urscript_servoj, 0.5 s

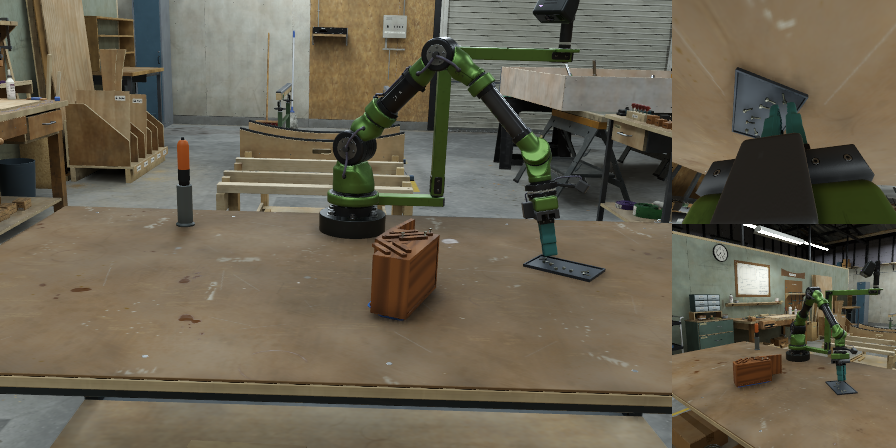R joints -63 37 4 100 -24 34 166, 219 442 28, 18 19 -97, -98 13 -15, 11. Camera 1688 -30 473, -97 -1 -26, -1 100 3
servoj([-1.0920, 0.6454, 0.0767, 1.7486, -0.4186, 0.5948, 2.8939])
rq_move(225)

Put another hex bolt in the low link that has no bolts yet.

servoj([-1.0477, 0.6699, 0.1345, 1.7487, -0.4942, 0.5820, 2.9600])
